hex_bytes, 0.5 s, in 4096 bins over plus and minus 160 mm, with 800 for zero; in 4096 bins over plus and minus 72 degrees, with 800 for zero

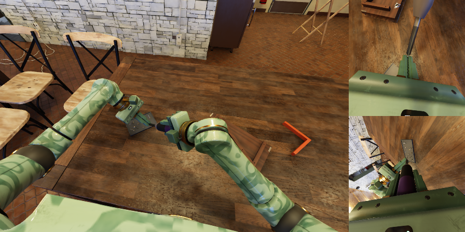R -29 429 276, -55 64 53, 33 75 -57, 33. L -122 524 363, 61 78 -14, -52 25 -82, 2. Base. Camera 1394, 0 79 61, 100 0 0

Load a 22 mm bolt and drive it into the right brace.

800800800800800800C9A7F881980C8BF7FD7E9FFF800800800
